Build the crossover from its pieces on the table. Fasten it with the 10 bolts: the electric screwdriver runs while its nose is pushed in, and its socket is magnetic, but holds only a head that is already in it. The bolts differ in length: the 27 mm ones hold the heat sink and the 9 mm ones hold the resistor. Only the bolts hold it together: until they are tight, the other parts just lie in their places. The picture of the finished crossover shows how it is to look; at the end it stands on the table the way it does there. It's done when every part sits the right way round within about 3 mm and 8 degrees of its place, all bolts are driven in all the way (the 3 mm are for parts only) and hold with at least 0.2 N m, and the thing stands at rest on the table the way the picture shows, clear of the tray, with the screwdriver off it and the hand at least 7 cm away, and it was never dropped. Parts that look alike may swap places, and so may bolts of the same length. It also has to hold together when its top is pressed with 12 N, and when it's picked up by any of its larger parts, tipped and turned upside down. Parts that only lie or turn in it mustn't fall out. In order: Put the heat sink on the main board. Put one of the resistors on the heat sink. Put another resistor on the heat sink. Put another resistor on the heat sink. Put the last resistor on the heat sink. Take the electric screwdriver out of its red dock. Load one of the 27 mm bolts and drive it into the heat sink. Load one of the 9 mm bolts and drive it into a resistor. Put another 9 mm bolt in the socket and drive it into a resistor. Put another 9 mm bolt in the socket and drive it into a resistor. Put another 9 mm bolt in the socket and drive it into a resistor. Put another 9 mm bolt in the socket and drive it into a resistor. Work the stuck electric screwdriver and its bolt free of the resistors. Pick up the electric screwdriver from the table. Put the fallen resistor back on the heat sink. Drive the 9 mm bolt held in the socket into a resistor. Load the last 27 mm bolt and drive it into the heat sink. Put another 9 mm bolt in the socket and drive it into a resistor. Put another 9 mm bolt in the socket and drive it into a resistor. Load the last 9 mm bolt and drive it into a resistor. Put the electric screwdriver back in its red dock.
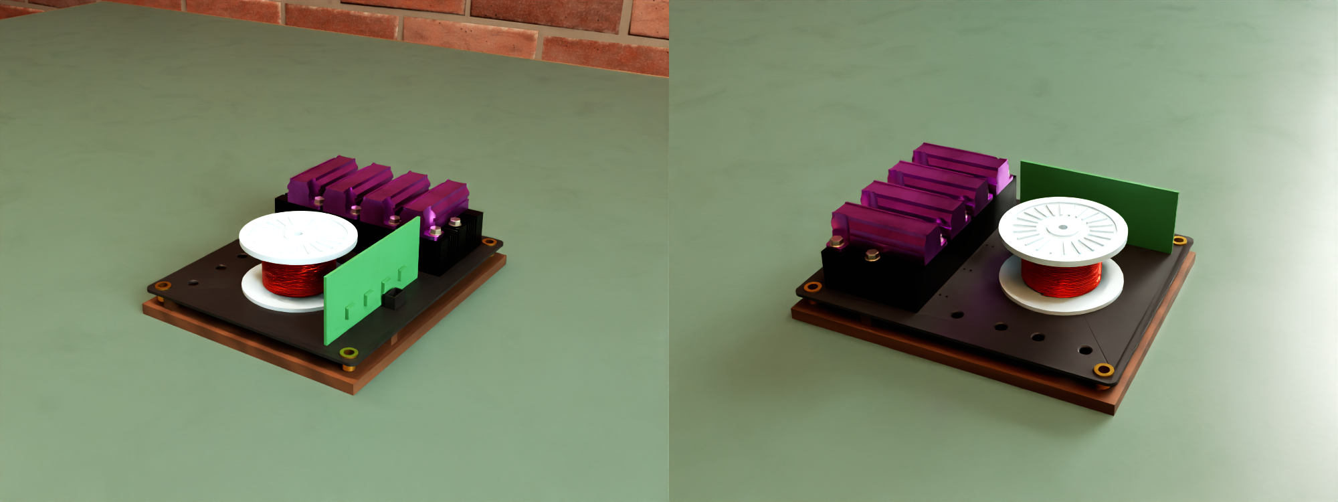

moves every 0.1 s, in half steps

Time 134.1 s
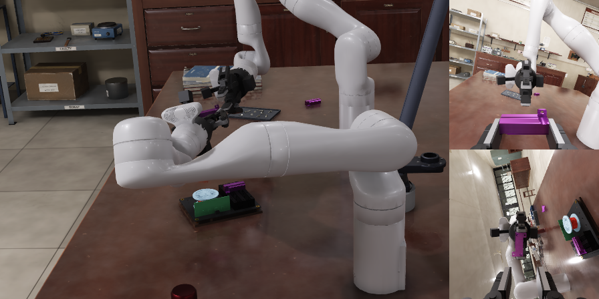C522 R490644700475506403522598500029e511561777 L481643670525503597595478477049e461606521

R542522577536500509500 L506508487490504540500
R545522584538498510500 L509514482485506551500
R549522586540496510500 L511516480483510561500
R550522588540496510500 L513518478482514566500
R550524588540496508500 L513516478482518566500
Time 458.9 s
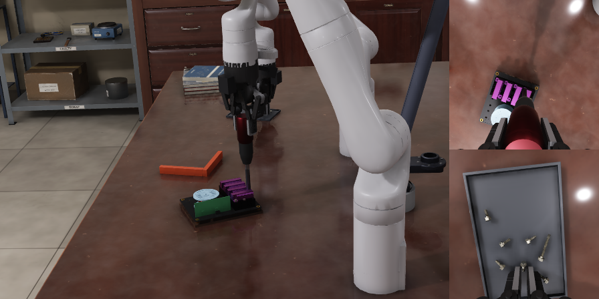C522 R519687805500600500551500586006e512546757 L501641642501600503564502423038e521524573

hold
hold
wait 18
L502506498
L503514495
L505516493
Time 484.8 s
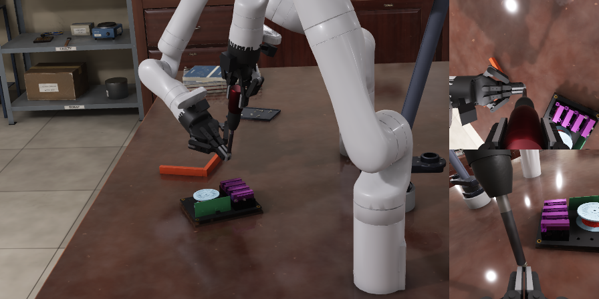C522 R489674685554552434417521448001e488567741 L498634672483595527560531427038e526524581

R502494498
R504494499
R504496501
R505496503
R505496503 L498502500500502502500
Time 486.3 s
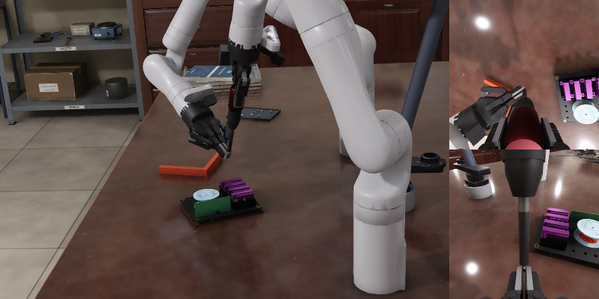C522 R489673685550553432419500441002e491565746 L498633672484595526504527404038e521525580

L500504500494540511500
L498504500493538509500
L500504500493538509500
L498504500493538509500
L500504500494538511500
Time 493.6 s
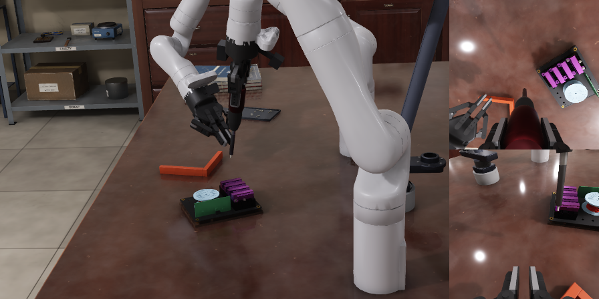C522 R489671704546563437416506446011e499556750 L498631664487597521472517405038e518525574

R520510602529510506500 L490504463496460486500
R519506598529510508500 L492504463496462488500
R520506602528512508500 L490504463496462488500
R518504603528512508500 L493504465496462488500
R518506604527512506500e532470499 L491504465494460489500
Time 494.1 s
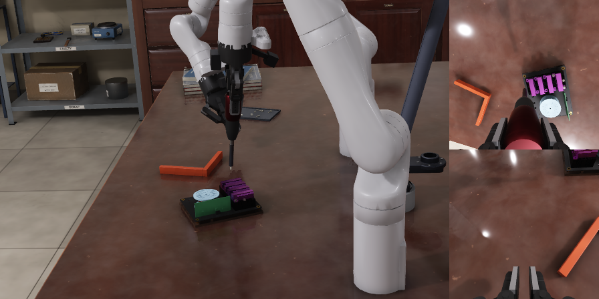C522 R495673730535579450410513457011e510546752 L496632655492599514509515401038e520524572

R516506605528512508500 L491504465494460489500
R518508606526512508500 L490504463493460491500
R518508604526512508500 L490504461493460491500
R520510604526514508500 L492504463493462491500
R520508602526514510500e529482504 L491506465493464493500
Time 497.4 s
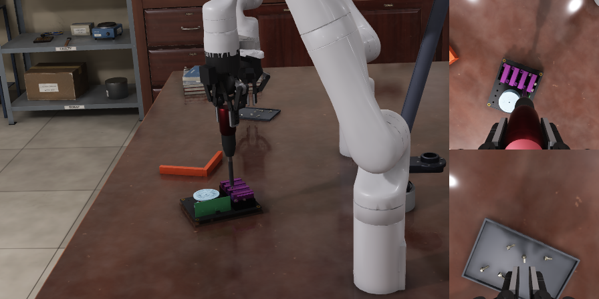C522 R509679806500600500400500500011e530537764 L492635639501600502563501423038e521524572

hold
hold
hold
hold
hold
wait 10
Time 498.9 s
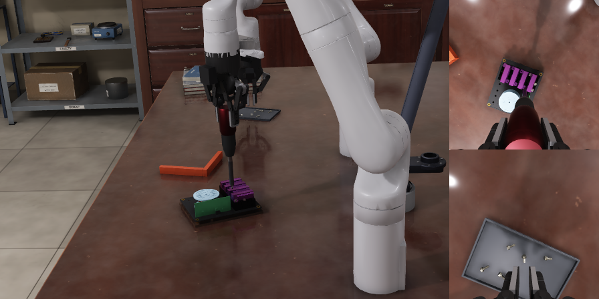C522 R509679806500600500400500500011e530537764 L492635639501600502563501423038e521524572

hold
hold
hold
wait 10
R500508500500498500500 L500504498
R500522500500494500500 L500514498
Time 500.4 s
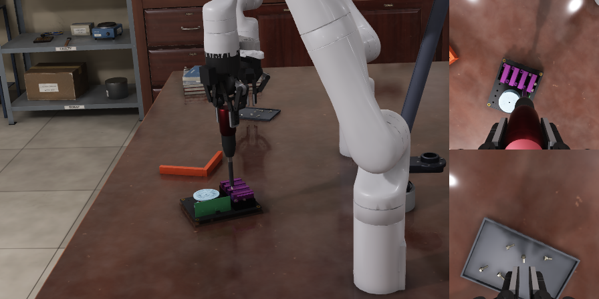C522 R508680807500600500400500499011e530537764 L492635639501600502563501423038e521524572

R500534500500492500500 L500522498
R500534500500492500500e500516526 L502520500e486506500
R500526500 L502514500
R500518500 L500508498
R502512500 L500504500
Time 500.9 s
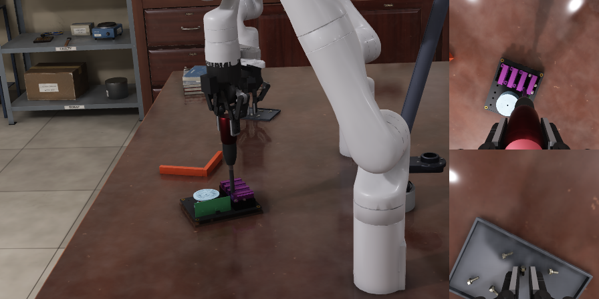C522 R509687807500600500400500494011e529541769 L492640639501600502563501423038e518525572

R502506500 L502502502
L502502502
L498502502
L496500499
L497500496
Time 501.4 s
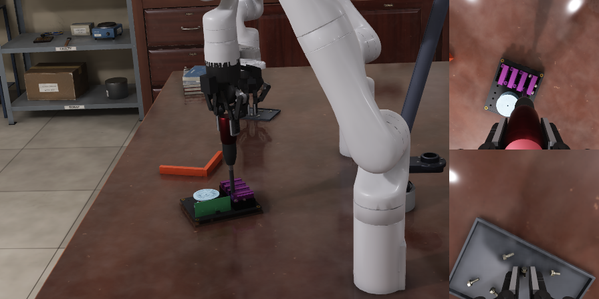C522 R509687807500600500400500494011e529541770 L492640639502600502563500423038e518525573

L501502496
L504502499500500500500
L503502504
L498502502
L498504502
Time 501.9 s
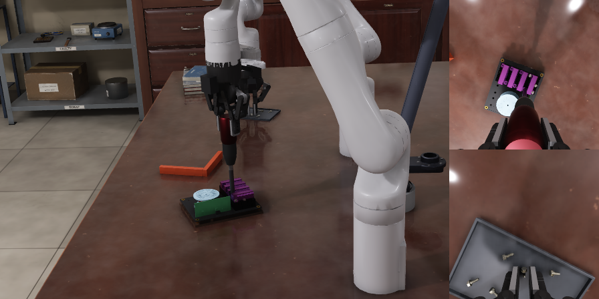C522 R509687806500600500400500494011e529541770 L492640639501600502563501423038e518525573

L502506500
L502508500
L500506500
L496506499
L499506496
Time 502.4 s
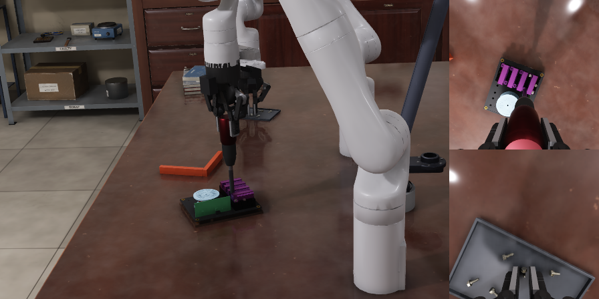C522 R509687806500600500400500494011e529541770 L492640639502600502563500423038e517525573

hold
L506506501
L503506506
L499506504
L496506501
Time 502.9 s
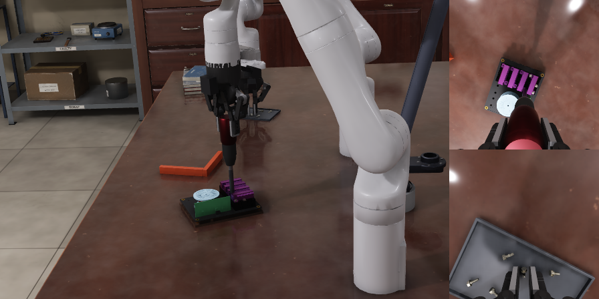C522 R509687806500600500400500494011e529541770 L492640639501600502563500423038e518525573

hold
L502506498
hold
hold
hold
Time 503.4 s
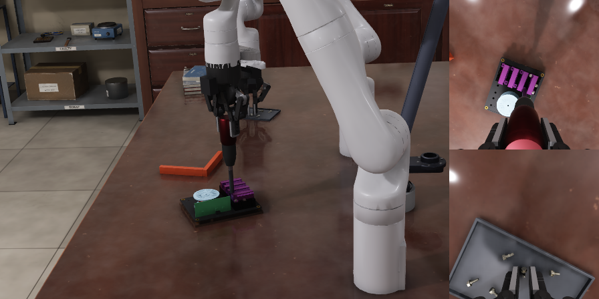C522 R509687806500600500400500494011e529541770 L492641639501600502563501423038e518525572

hold
hold
hold
hold
hold
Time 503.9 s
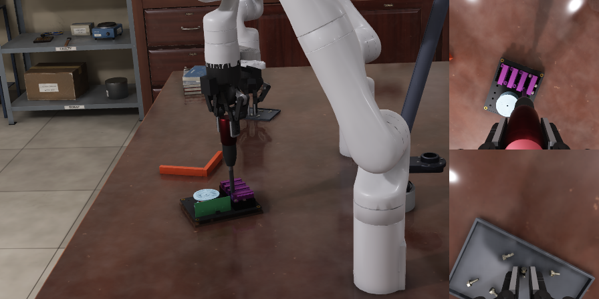C522 R509687806500600500400500494011e529541770 L492641639501600502563501423038e518525572

hold
hold
L500498500
L502492498
L500492498
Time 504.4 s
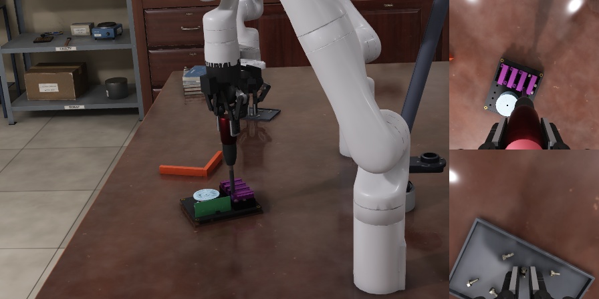C522 R509687806500600500400500494011e529541770 L492640639502600502563501423038e518525572

L498496502
L499498504
L501502504
L498502500
L497500496
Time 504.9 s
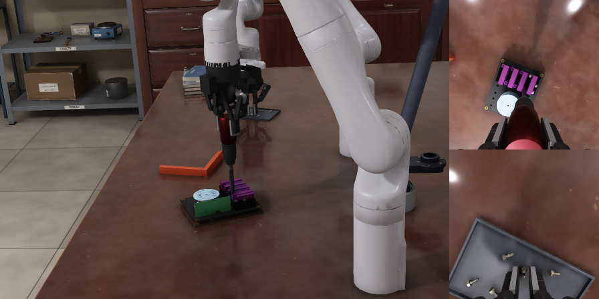C522 R509687806500600500400500494011e529541770 L492640639502600502563500423038e518525572

L499500496
L505500495
L504502501
L501502508
L495502507
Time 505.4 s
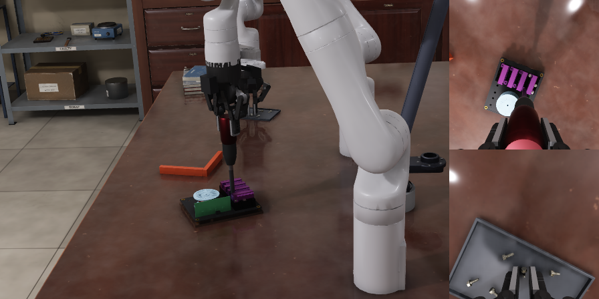C522 R509687806500600500400500494011e529541770 L492640639501600501563500423038e518525573

L492502501
L495502495
L503502491
L508498497
L507496503
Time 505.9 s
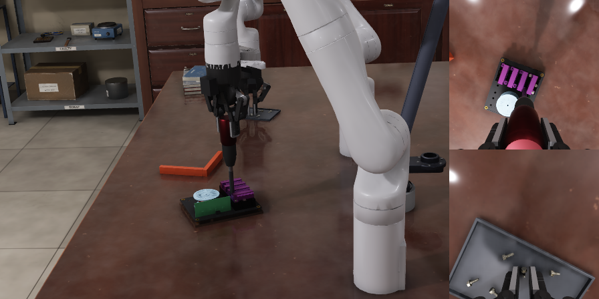C522 R509687806500600500400500494011e529541770 L492640639501600503563501423038e519524572

L503502506
L500506502
L498506500
L496502499
L495502497
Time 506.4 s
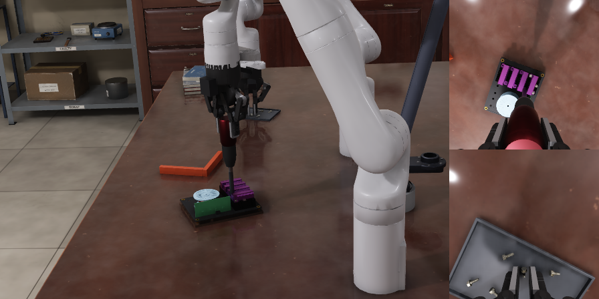C522 R509687806500600500400500494011e529541770 L492641639502600502563501423038e518525573

L499502496
L504502499
L507500503
L503500504
L496500503
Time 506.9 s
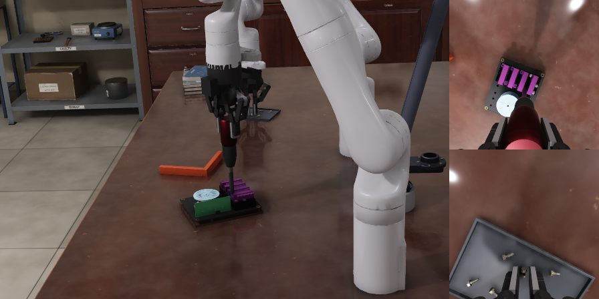C522 R509687806500600500400500494011e529541770 L492641639500600502563501423038e518525573

L496502499
L502500498
hold
L504502499
hold
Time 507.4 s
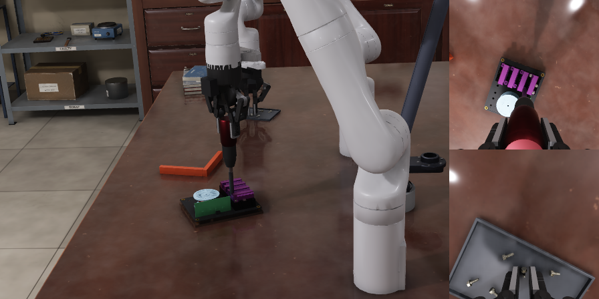C522 R509687806500600500400500494011e529541770 L492641639500600502563501423038e518525573

hold
hold
hold
hold
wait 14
L502506498
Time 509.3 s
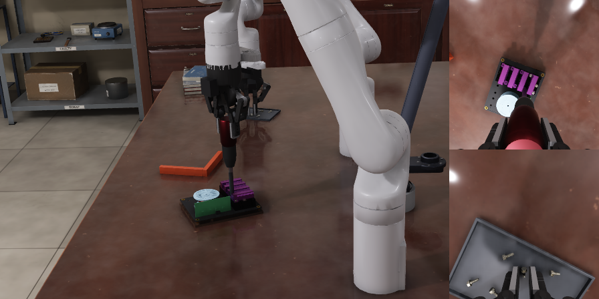C522 R509687806500600500400500494011e529541770 L492641639500600502563502423038e518525572

L503514495
L503516493
hold
L502510498
L502510498
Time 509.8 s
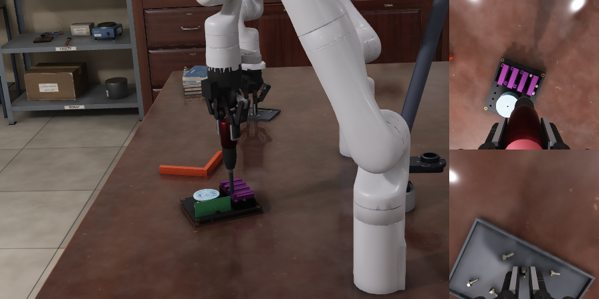C522 R509687806500600500400500494011e529541770 L492642638500600503563502423038e519524572

hold
L499508494
L501508494
L503508495
hold
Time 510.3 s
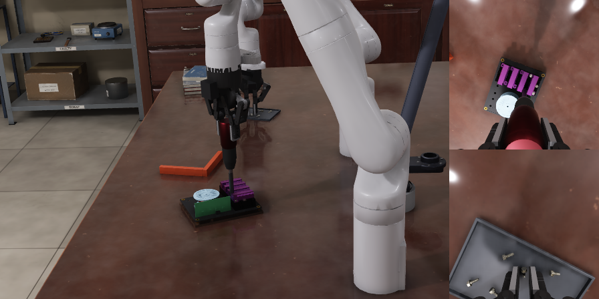C522 R509687806500600500400500494011e529541770 L492642638500600504564503423038e519524572

L504508499
L500504500
L500496500
L500492500
L500496500
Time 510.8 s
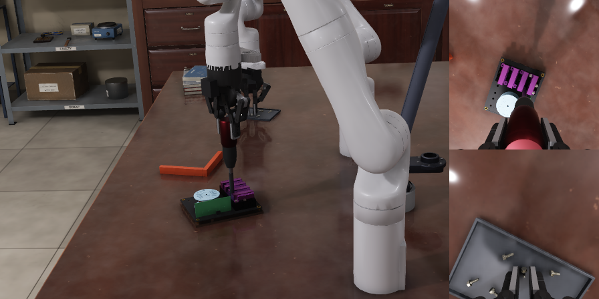C522 R509687806500600500400500494011e529541770 L492642638501600503563502423038e519525572

hold
hold
hold
hold
hold
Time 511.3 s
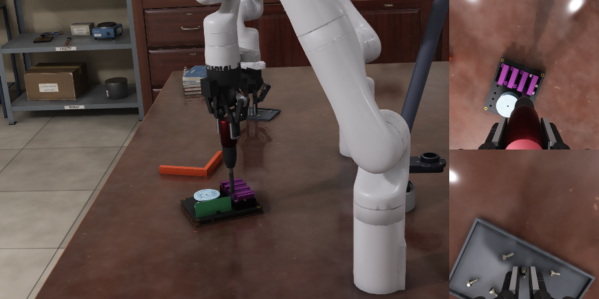C522 R509687806500600500400500494011e529541770 L492642639501600502563501423038e518525573

hold
hold
hold
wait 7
L500498500
L500502500
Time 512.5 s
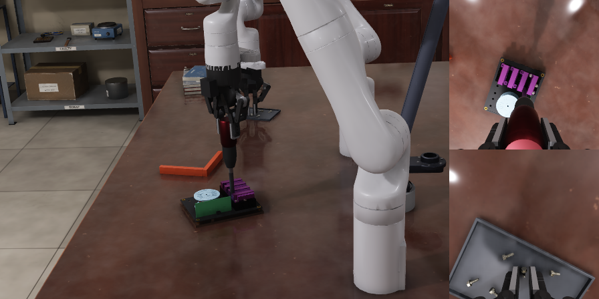C522 R509687806500600500400500494011e529541770 L492642639501600502563501423038e518525573

L500508500
L500514500
L500518500
hold
hold
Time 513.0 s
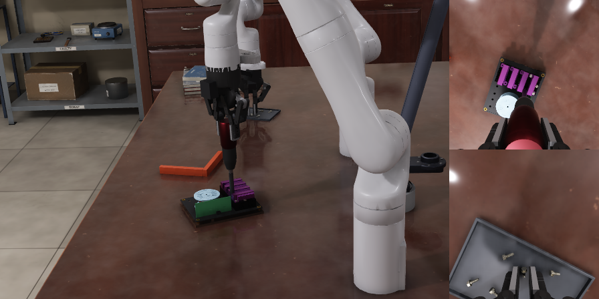C522 R509687806500600500400500494011e529541770 L492643639501600502563500423038e517525574

hold
L502510498
Le507498505
L502514498
R500500500500500500495 L500516500
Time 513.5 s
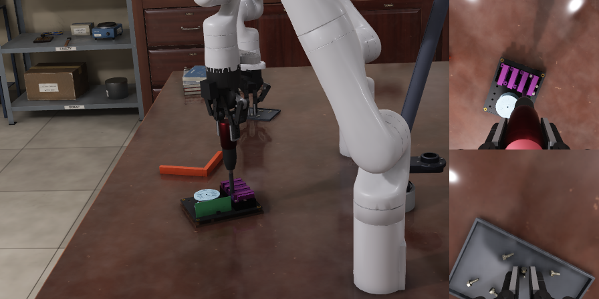C522 R509687806500600500400500494011e529541770 L492643639501600502563501423038e519525574

L502516500
L500518498
hold
L502520498
R500500498500500500497
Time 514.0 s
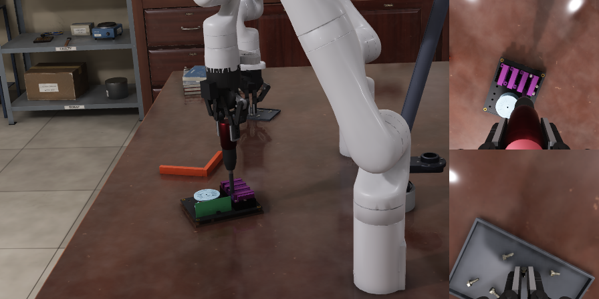C522 R509687806500600500400500494006e529541770 L492643639501600502564500423038e518525574

R499500492500500500505
R496498488
R494498487
R497498492
R499500496500500500514
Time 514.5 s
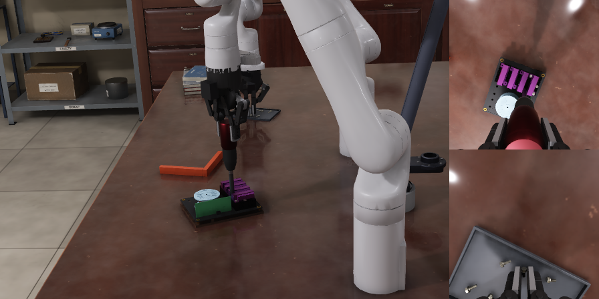C522 R508687804500600500400500494006e528540768 L492643639501600502563501423038e519525575

R500500500500500500505
hold
hold
hold
hold
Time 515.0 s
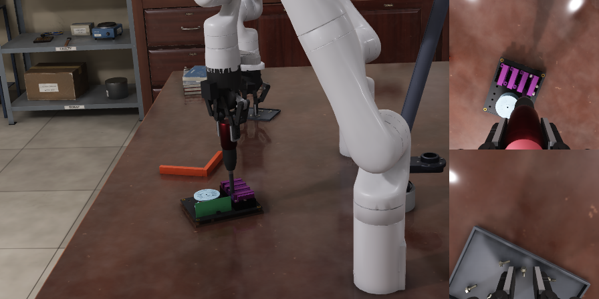C522 R508687804500600500400500494018e528540768 L492643639501600502564501423038e519525574

hold
hold
hold
R499498504
R500498512
R500498516
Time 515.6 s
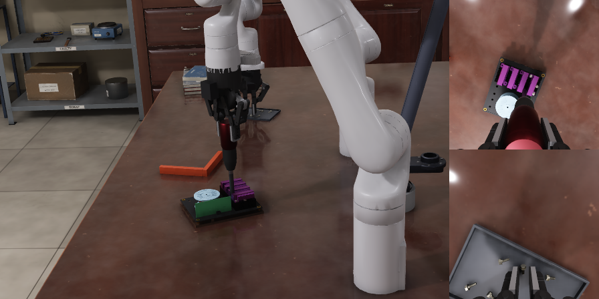C522 R508687805500600500400500494011e528540768 L492643639501600502563501423038e519525575

R502500510500500500497
R498502502
R500506498
R500506498
R500504498
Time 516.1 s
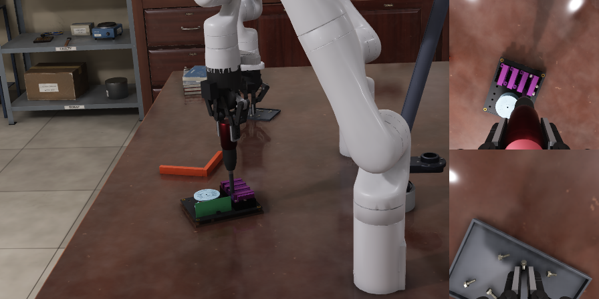C522 R508687806500600500400500494006e528541769 L492643639501600502563501423038e519525575

hold
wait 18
R500502500500500500493
hold
hold
hold
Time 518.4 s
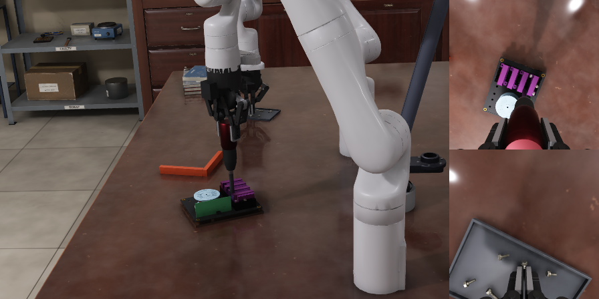C522 R508687806500600500400500494001e528541769 L492643639501600502563501423038e519525574

hold
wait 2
R500496500
R500484498
R500472500
R500470500
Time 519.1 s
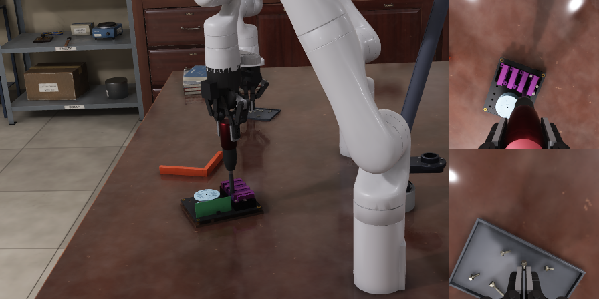C522 R508684806500600500400500494001e530539768 L492643639501600502563501423038e519525575

R500480500
hold
R500498500
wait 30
R500500498
R498500488498498498500
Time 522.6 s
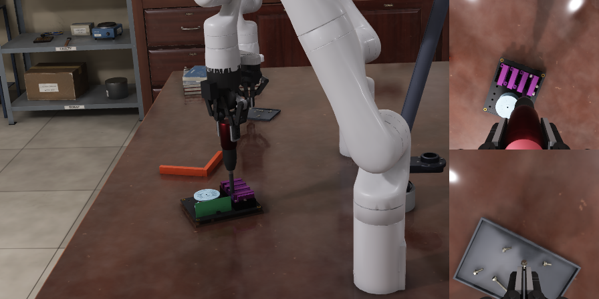C522 R508682806500600500400500494001e531538766 L492643639501600502563501423038e519525574

R498498472494498499500
R494496450490498498500
R492494432487498496500
R489492413483496494500e488494476
R489490401479496495500
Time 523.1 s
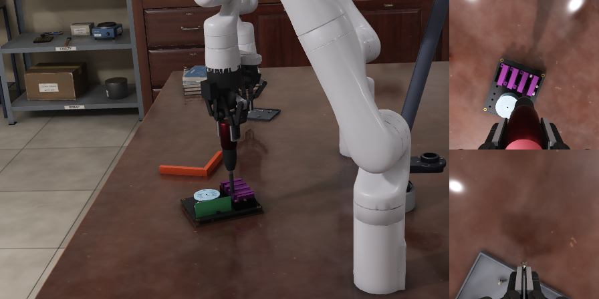C522 R506680792503600491400502492001e530536763 L492643639501600502563501423038e519525575

R490492394477494493500
R492494396477494493500
R489492399477496495500
R489490399477496495500e488500488
R488490395477494495500
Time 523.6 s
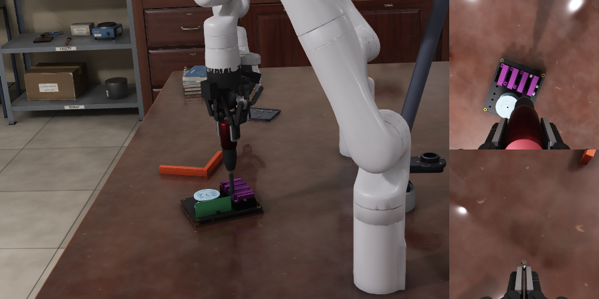C522 R503678765508596472401505487001e527536759 L492643639501600502563501423038e519525574

R489492390477496495500
R489492390477496495500
R490492392477496495500
R490494392477496495500e477510493
R488494393477496497500
